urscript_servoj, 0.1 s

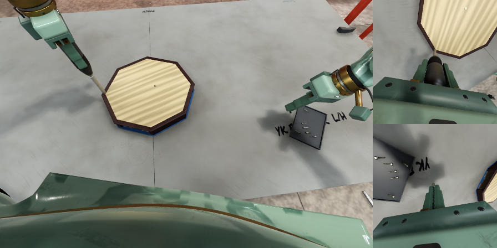R joints 100 69 -102 109 124 -74 36, 465 -277 80, 0 39 -92, -33 87 37, 2. L joints 121 67 -104 113 -118 110 -40, 464 338 191, 0 0 -100, -75 -66 0, 36. Torso joints 236. Base. Camera 171 8 488, 43 6 -90, 14 -99 0
servoj([1.7420, 1.1999, -1.7817, 1.9087, 2.1667, -1.2833, 0.6251]) # right
rq_move(251) # right
servoj([2.1147, 1.1739, -1.8156, 1.9668, -2.0564, 1.9250, -0.6973]) # left
rq_move(170) # left
set_torso([0.236])
set_base([0.000, 0.000, 0.0000])

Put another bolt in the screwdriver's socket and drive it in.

servoj([1.7508, 1.1955, -1.7943, 1.9213, 2.2214, -1.2162, 0.9662]) # right
rq_move(255) # right
servoj([2.1071, 1.1760, -1.8170, 1.9707, -2.0589, 1.9157, -0.6906]) # left
rq_move(221) # left
set_base([0.000, 0.000, -0.0004])
